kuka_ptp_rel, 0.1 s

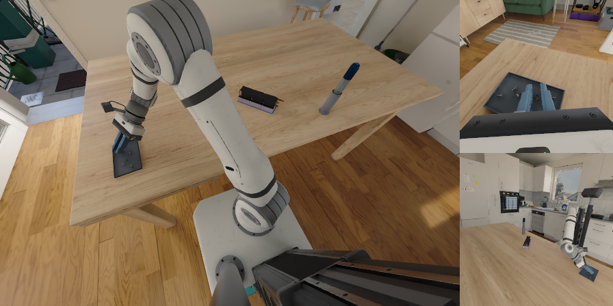R joints -28 31 106 65 65 -132, 428 406 796, -38 72 -58, 88 48 1, 14. Torso joints 278. Base. Camera -13 126 1294, 48 -18 -86, -35 -94 0

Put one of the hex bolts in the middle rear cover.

PTP_REL {A1 0.15, A2 0.21, A3 0.32, A4 0.47, A5 -0.13, A6 -0.67}
